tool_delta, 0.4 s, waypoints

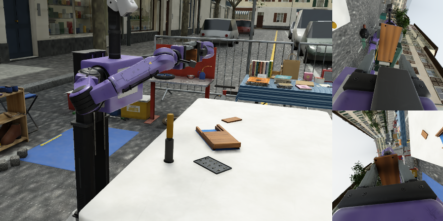R 106 156 1423, 52 1 85, 0 100 -1, 58. L 102 154 1503, -53 0 -85, 0 -100 0, 70. Base. Camera 1392, 1 28 96, 100 -3 0

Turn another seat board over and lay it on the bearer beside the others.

R500500519500495500490 L497500483500504500500 B500500419
